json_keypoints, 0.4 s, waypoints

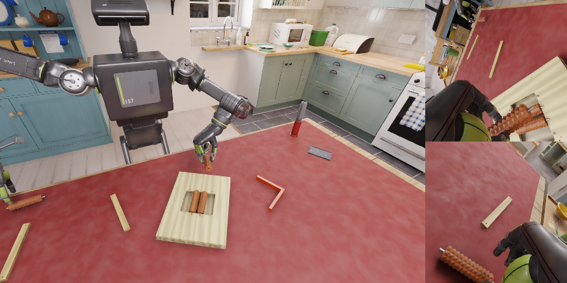R 198 -526 69, 0 0 -100, 100 9 0, 26, tips 15 19 124, 15 75 126, 7 44 74, -10 41 66, -22 39 60. L 439 155 199, 35 -2 -94, 29 95 9, 9, tips 16 -29 124, 15 -61 126, 6 -45 63, -10 -43 56, -22 -42 51. Base. Camera 944 -78 681, -72 37 -58, 43 90 3
{"right": {"points": [198.2, -526.2, 189.1, 175.5, -528.0, 69.1, 220.8, -523.7, 69.1], "thumb": [15.0, 18.8, 124.5], "index": [15.0, 75.0, 125.8], "middle": [6.6, 43.5, 74.1], "ring": [-10.0, 40.6, 65.8], "little": [-21.5, 39.0, 59.6]}, "left": {"points": [397.1, 157.9, 311.0, 443.3, 169.3, 199.9, 434.8, 141.4, 197.3], "thumb": [15.6, -28.8, 124.0], "index": [15.4, -61.1, 125.7], "middle": [6.5, -45.2, 62.9], "ring": [-9.9, -43.0, 55.8], "little": [-21.8, -41.8, 51.1]}, "base": [0.0, 0.0, 0.000]}

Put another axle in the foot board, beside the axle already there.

{"right": {"points": [197.5, -527.4, 180.5, 174.5, -529.5, 60.6, 219.7, -525.7, 60.4], "thumb": [15.2, 18.6, 124.5], "middle": [6.6, 43.6, 74.2], "ring": [-9.7, 40.2, 65.3], "little": [-21.3, 39.2, 58.8]}, "left": {"points": [434.5, 61.9, 220.5, 455.3, 77.8, 102.9, 445.3, 60.6, 100.5], "thumb": [16.2, -41.5, 120.4], "index": [17.5, -48.6, 122.1], "ring": [-10.0, -43.3, 55.6], "little": [-21.4, -41.8, 51.1]}}
